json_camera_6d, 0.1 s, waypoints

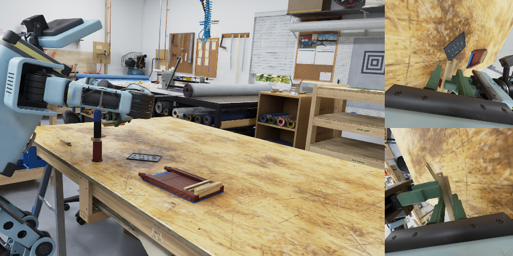R -377 -28 1597, -52 56 65, 43 83 -37, 18. L -365 -41 1631, 43 83 -36, 53 -55 -65, 34. Base. Camera 447, 6 -98 -19
{"right": {"position": [-0.377, -0.028, 1.597], "rotation": [0.738, -0.086, 0.669, 0.427, 0.827, -0.366], "gripper": 0.018}, "left": {"position": [-0.365, -0.041, 1.631], "rotation": [0.736, -0.082, 0.672, 0.527, -0.554, -0.645], "gripper": 0.034}, "base": [0.000, 0.000, 0.000]}

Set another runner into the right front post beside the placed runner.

{"right": {"position": [-0.377, -0.029, 1.596], "rotation": [0.738, -0.086, 0.669, 0.427, 0.827, -0.365], "gripper": 0.000}, "left": {"position": [-0.376, -0.057, 1.638], "rotation": [0.738, -0.084, 0.669, 0.526, -0.550, -0.649], "gripper": 0.034}, "base": [0.000, 0.000, 0.000]}
